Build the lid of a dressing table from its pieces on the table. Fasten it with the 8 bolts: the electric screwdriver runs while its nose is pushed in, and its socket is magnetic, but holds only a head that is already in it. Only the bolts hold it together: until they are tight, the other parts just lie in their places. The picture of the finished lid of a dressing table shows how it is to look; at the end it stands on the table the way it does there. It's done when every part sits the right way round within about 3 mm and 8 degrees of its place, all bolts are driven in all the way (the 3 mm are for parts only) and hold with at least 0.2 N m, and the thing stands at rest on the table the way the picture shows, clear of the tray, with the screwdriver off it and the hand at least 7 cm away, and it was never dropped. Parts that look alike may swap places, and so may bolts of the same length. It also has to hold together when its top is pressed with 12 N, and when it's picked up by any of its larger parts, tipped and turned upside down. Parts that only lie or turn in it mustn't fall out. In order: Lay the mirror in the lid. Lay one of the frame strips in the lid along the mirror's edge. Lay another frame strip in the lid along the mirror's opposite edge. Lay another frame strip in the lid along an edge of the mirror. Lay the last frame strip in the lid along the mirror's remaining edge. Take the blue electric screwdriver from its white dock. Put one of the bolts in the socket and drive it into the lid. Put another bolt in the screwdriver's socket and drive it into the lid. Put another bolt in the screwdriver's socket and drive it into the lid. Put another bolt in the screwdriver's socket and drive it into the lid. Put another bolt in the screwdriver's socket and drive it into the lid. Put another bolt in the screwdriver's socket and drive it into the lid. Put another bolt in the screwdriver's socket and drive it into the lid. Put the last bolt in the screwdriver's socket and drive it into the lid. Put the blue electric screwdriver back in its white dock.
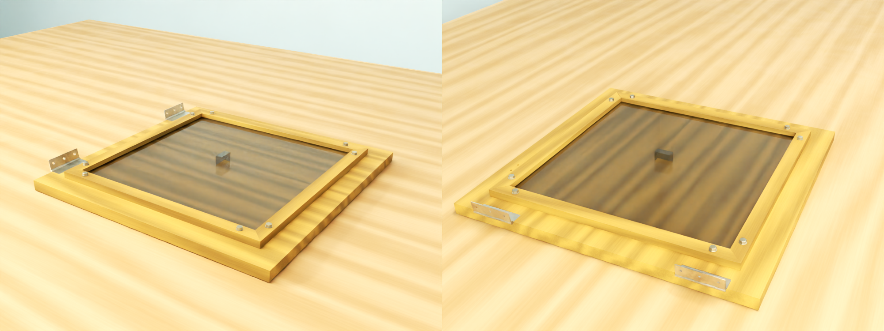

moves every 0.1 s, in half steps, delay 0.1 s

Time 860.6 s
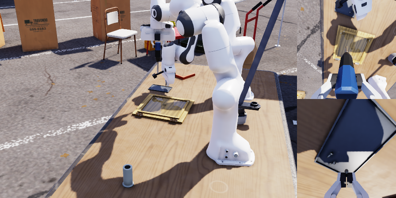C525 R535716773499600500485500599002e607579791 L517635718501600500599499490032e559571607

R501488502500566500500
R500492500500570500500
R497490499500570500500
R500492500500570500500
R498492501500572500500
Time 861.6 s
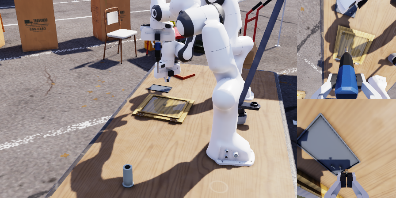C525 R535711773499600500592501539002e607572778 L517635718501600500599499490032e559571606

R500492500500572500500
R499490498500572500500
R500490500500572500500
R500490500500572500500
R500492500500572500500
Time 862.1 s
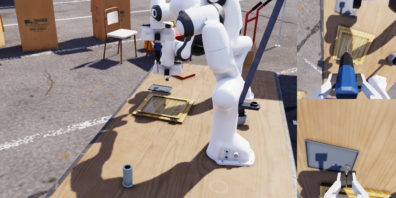C525 R535709773499600500596501472002e607570772 L517635718501600500599499490032e559571606

R497492499500572500500
R500492500502572499500
R500490500502572499500
R497490499500572500500
R497492499500572500500
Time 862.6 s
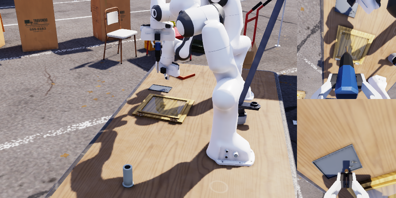C525 R534706773499600500557500418002e608568767 L517635718501600500599499490032e559571606

R497490499500572500500
R498490501500572500500
R500492500500572500500
R500492500500572500500
R498490501500572500500
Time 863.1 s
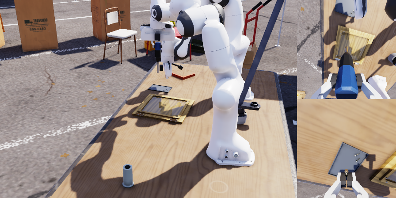C525 R534704773499600500493500400002e609567763 L517635718501600500599499490032e559571606

R498490501500572500500
R498490494497572497500
R494488487491570493500
R490484476480566489500
R485480461466558482500
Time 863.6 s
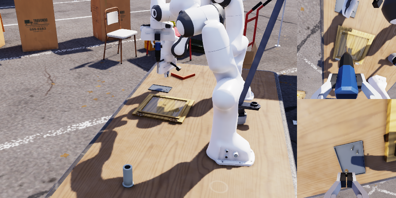C525 R533701770502600492434495425002e610566761 L517635718501600500599499490032e559571606

R481474445454550479500e496504515
R481470432444540476500
R478468424438534477500
R474470420433530477500
R470470421432530479500
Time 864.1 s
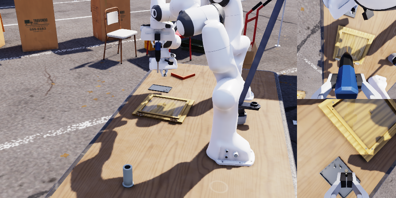C525 R527694753510583445409485461002e606568766 L517635718501600500599499490032e559571606

R470468426432532479500
R472466429432532479500
R474464431432532479500
R474466431435530480500
R475470432441528480500
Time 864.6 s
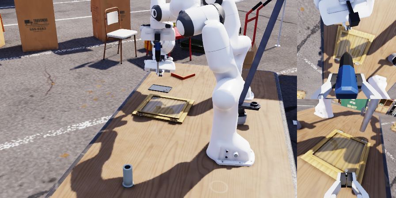C525 R520685734500537407400491497002e599575777 L517635718501600501599499490032e559571606

R478478435452524486500
R484488439470516491500
R490498448485508496500e487514510
R495504459
R497504477
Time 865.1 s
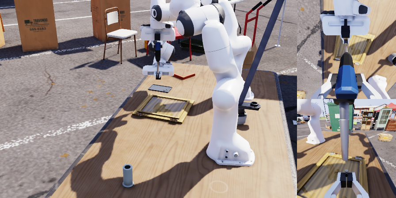C525 R516682719490514402401501510002e594581781 L517635718501600500599499490032e559571606

R500502489
hold
hold
R500502500498502501500
hold
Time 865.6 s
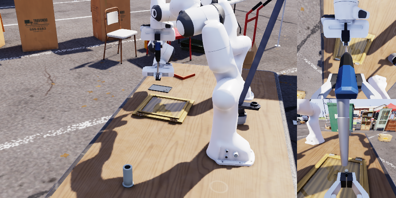C525 R516683718489514402401500511002e594581781 L517635718501600500599499490032e559571606

hold
hold
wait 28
L497506499
L495516498
L495518498
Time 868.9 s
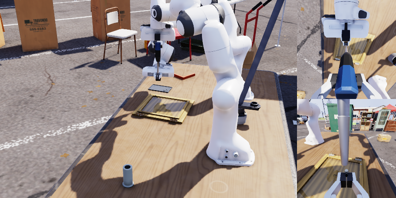C525 R516683718489513402401500511002e594581781 L516636718501600500599499490032e559572607

L498512501
R500498500 L501508502
L502506499
L499504498
L500502500
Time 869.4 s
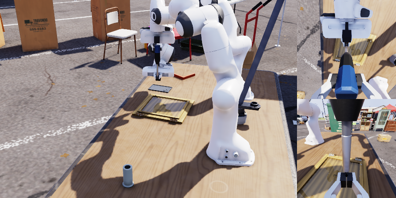C525 R516682718489513402401500511002e594581781 L516639718501600500599499490032e559572607

L500504500
L500506500
L499506498
hold
hold
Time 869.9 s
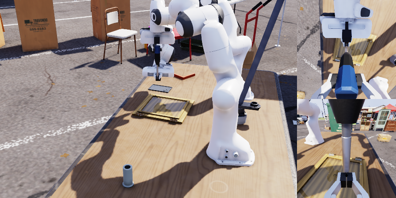C525 R516683718489514402401500511002e594581781 L516640718501600501599499490032e558572607

L500504500
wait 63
L500508500
L500514500
L501518502
hold
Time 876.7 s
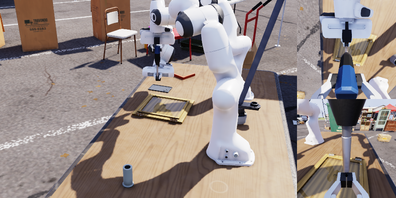C525 R516683718489514402401500511002e594581781 L516640718501600501599499490032e558572607

L502510499500500500500
L499500498
L499496498
R500496500500500500500 L499498498
hold
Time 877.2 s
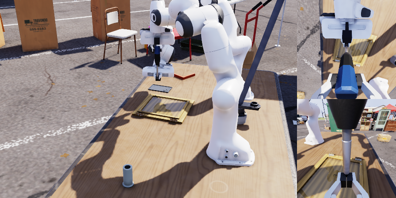C525 R516683718489514402401500511002e594581781 L516640718501600501599499490032e558572607

L500502500
hold
hold
hold
hold
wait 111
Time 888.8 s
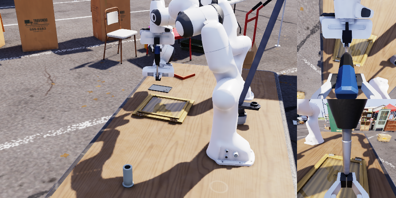C525 R516683718489514402401500511002e594581781 L516640718501600501599499490032e558572607

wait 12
R500500500500500500514
R500500500500500500511
hold
hold
hold
hold
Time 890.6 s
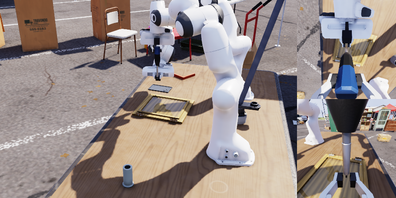C525 R516683718489514402401500511013e594581781 L516641718501600501599499490032e558572607

R501500502
R503498512
R503496527503500501500 L500496500
R507500547511496504500 L500486500
R513506560520488506500 L502476499
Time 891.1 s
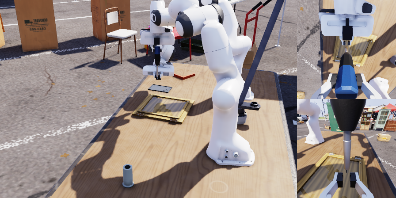C525 R517682723490517402401498510013e596579781 L516640718501600501599499490032e558572607

R516516567538480512500 L507474491
R518524566554472518500 L513484479
R518526566562468521500 L522504460
R518526571564466522500 L531526445
R518524571567466523500 L537536429
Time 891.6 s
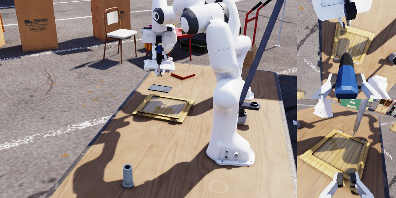C525 R521688741505557418403484483013e602572773 L520639711501600501599500490032e566567601

R518526573569466523500 L542540421
R519526574569466523500 L546540415
R518526577569466523500 L548542414
R517522573567464523500 L544542415
R516520567564462522500 L543542418
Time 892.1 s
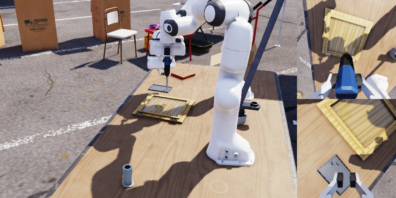C525 R526694761508594466417487445013e608567763 L532651689501600502599500490032e591561592

R513520555553452523500 L546542419
R509518542541440519500 L547542417
R504516524526432515500 L545544417
R500512511513426510500 L537544421
R500512500506424504500 L530544439
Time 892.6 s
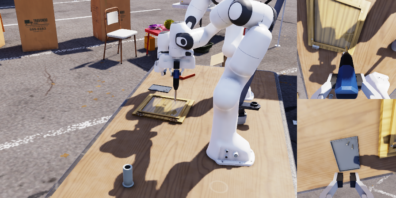C525 R528698770500600499460499408013e610566761 L543663668500600502599500490032e611562583

R500510496503426501500 L522544460
R499510492501426502500 L513538479
R499508494500426500500 L508530492
R499508494500426500500 L504522500
R498508496500428500500 L503518501
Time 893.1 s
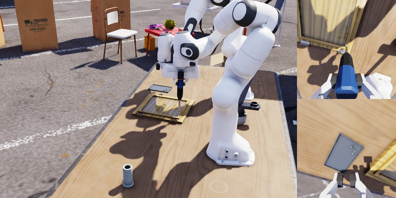C525 R528701769499600500528500404013e608567763 L547673662500600501600500490032e611562582

R499508494500428500500e495506519 L501512502
R499508494500426500500 L500510500
R499508494498426501500
R498508496498426501500
R498510496500426500500
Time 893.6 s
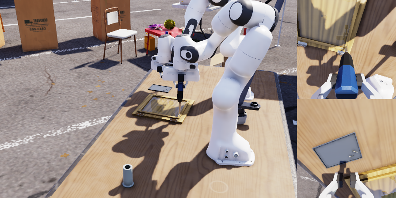C525 R528703767499600500583500444013e607568768 L547675662500600501600500490032e609562583

R498510494500426500500
R498508494500428500500
R496508495500428500500
R498508494500426500500
R498510494500426500500
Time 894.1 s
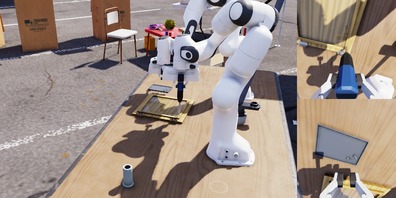C525 R527705766500600500600500509013e605570772 L547675662500600501600500490032e609562583

R499510494498426501500
R499510494498428501500
R499508494500428500500
R498510494500430500500
R499514498500442500500
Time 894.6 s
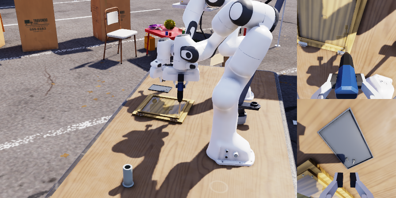C525 R527708764499600500572500570013e604573778 L547675662500600501600500490032e609562583

R499520498500458500500
R499524498500478500500
R500524500
R502516499500500500500
hold
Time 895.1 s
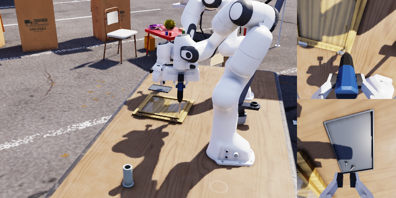C525 R527713764500600500556500583013e601577782 L547675662500600501600500490032e609562583

hold
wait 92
R500504500
R500516500500496500500
R500526500500494500500 L499500498
R500530500500494500500
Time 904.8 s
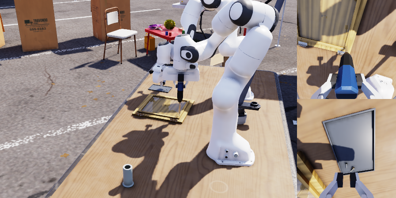C525 R527715764500600500555500584013e599579783 L547675662500600501600500490032e609562583

R498526501500496500500
R500524500500496500500 L500502500
R500520500 L501506502
R500514500 L500506500
R498508501 L500504500
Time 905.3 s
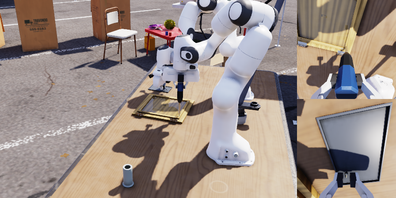C525 R527722764500600500552500585013e595582785 L547676662500600501600500490032e608562584

R500506500
R500508500
hold
R500504500
hold
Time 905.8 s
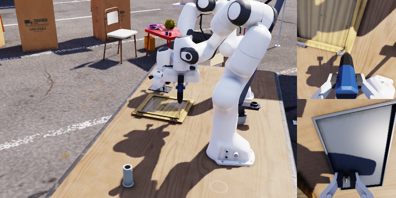C525 R526723764500600500552500585013e594583785 L547677662500600501600500490032e608562584

R500502500
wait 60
R500500500500500500494
L500502500
L500506500
L499510498
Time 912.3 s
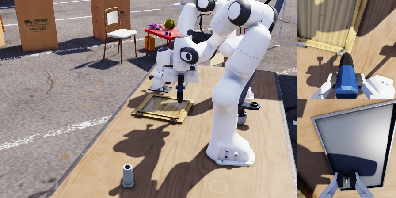C525 R526724764500600500552500585007e593584785 L547677662500600501600500490032e607562585

L499510498
R500496500 L499510498
R500488500 L502512499
R494488507 L502510499
R488492512 L502510499
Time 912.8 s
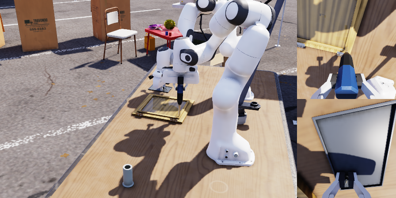C525 R526722764499600500552500585006e595583785 L547679662501600501600500490032e606561585

R485500515
R484500513 L501510497
R490504511
R495508504
R498510501
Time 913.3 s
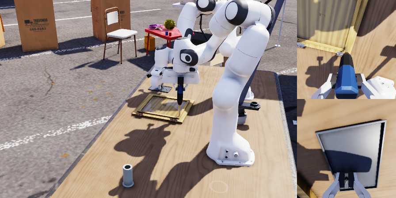C525 R523722768500600500552500585006e594584787 L547679662501600501600500490032e606561585

R498506501 L501510497
hold
R500502500 L501512497
hold
hold
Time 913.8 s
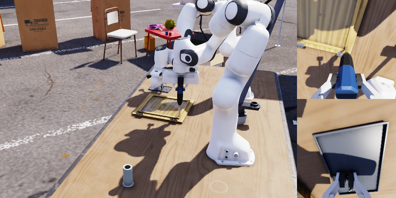C525 R523723768500600500552500585006e593585787 L546679662501600501600499490032e606561586

hold
hold
hold
hold
L499512498
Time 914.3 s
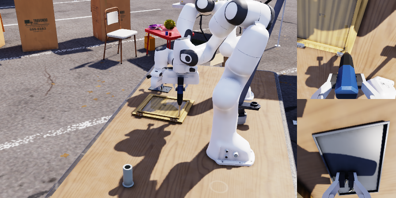C525 R523723768500600500552500585006e593585787 L546680662501600501600499490032e606561586

hold
L501512497
hold
hold
hold
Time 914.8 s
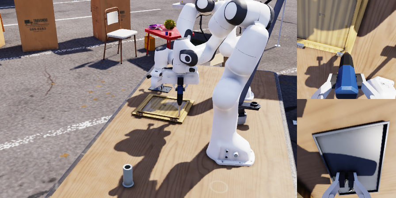C525 R523723768500600500552500585006e593585787 L546680662501600501600499490032e605561586

hold
hold
L502512499
hold
hold
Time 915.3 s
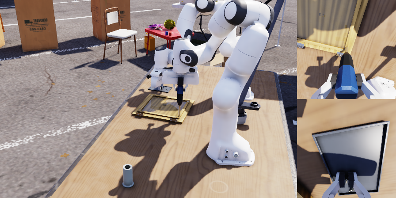C525 R523723768500600500552500585006e593585787 L546680662501600500600499490032e605561586

hold
L501512497
hold
L501512497
hold
